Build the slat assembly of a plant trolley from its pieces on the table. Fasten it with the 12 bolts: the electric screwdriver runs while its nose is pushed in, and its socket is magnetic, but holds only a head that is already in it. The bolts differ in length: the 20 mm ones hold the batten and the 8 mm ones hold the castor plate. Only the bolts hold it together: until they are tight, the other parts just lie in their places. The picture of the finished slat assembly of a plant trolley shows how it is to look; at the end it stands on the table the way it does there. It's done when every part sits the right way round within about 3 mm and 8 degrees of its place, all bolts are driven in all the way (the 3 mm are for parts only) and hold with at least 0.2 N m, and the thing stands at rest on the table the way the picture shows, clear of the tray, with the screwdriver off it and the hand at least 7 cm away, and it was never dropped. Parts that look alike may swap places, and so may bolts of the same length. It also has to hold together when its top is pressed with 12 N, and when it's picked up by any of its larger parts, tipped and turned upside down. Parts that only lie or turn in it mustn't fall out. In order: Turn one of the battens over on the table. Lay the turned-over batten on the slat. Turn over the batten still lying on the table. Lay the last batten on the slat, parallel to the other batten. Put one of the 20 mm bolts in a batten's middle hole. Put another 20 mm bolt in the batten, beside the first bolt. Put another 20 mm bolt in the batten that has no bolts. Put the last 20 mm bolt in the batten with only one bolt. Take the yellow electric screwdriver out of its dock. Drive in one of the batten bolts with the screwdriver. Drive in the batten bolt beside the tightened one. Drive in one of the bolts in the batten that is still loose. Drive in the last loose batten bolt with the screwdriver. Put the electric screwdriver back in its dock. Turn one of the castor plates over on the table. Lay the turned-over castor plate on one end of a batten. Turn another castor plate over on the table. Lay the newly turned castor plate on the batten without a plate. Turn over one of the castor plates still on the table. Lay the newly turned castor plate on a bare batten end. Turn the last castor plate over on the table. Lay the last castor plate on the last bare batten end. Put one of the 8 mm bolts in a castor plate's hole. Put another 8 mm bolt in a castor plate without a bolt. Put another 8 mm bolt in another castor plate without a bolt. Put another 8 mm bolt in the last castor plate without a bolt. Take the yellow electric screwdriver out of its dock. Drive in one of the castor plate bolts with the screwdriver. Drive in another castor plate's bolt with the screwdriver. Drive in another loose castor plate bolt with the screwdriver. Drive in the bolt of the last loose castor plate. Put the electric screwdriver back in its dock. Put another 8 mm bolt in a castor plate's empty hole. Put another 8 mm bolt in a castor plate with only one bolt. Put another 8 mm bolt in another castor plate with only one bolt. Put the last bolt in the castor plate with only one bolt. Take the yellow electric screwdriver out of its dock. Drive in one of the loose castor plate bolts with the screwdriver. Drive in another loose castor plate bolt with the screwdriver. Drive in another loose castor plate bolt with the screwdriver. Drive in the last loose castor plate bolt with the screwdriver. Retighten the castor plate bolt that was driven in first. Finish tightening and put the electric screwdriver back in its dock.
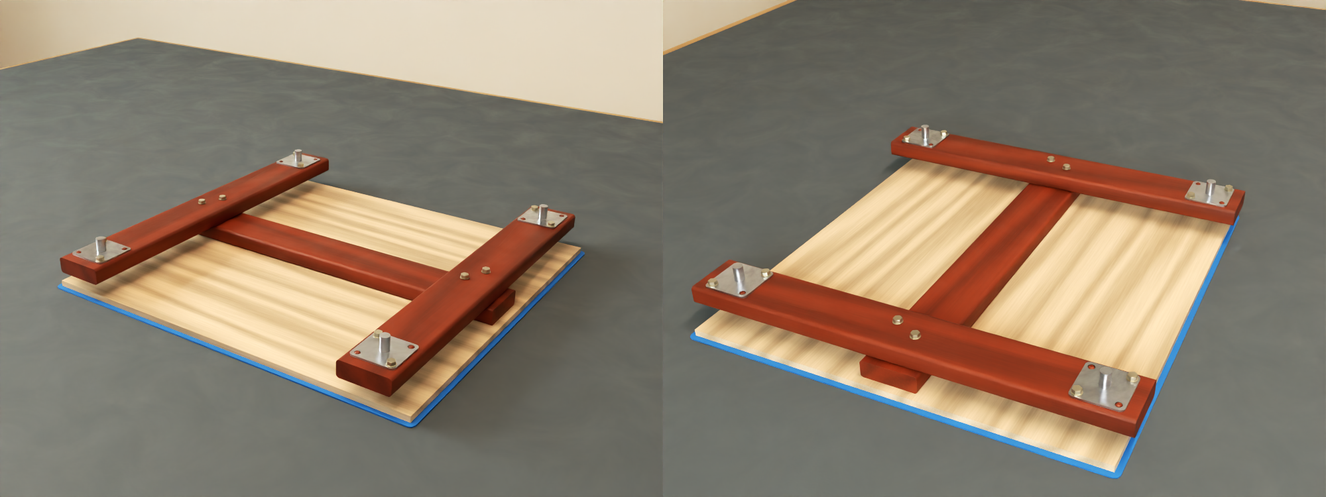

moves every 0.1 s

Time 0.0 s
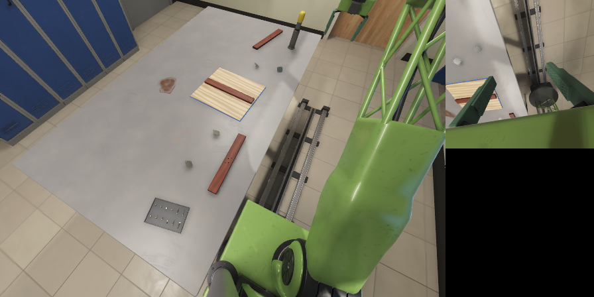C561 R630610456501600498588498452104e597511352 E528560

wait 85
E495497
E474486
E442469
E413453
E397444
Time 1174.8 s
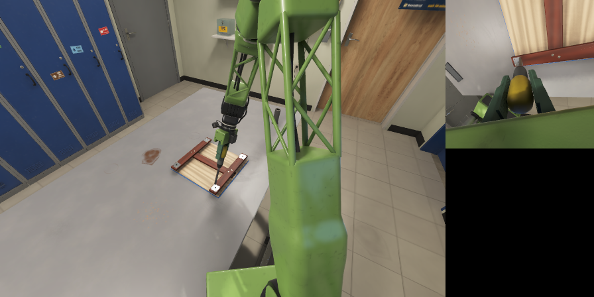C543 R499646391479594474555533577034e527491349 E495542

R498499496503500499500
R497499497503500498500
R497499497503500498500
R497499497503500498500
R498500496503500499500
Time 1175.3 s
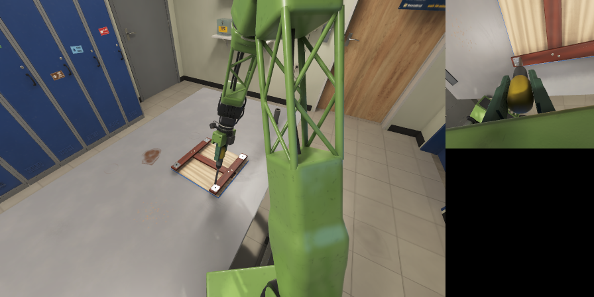C543 R497646389483596479556527579034e525488344 E495542

R498500496503500499500
R497499496503500498500
R497500497502500498500
R497500497502500498500
R498500497503500499500
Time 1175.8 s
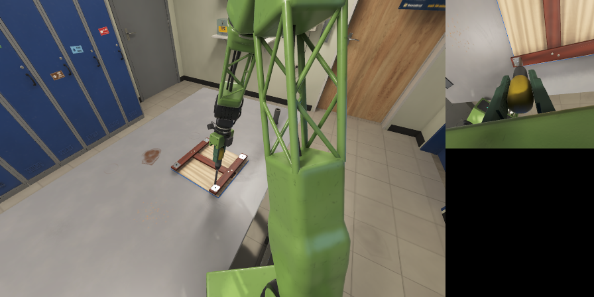C543 R496645387486598485556520580034e524487340 E495542

R497500496503500498500
R497500496503500498500
R497500496503500498500
R498500496503500499500
R498501496503500499500
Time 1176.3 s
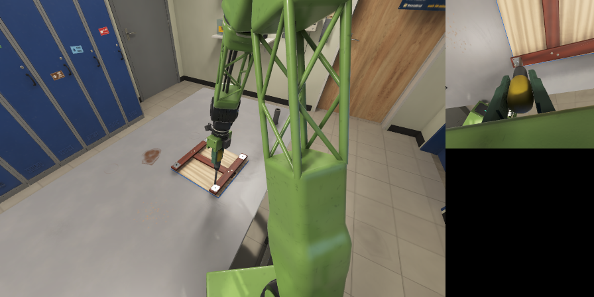C543 R495645385490599491557513581034e522485336 E495542

R497501496502500498500
R497501496502500498500
R497501496503500498500
R497500496
R497501497502500498500
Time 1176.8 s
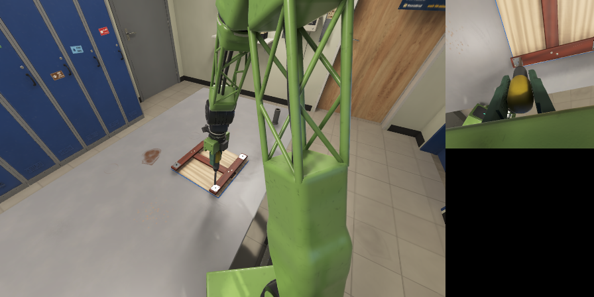C543 R493645383494600496557507582034e520483332 E495542

R497501497503500498500
R498501496503500499500
R498501497503500499500
R497500497503500498500
R497500497502500498500
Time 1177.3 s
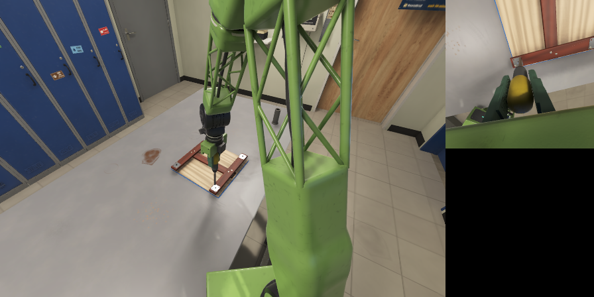C543 R492644381498600502557500582034e518482329 E495542

hold
R499501500
hold
hold
hold
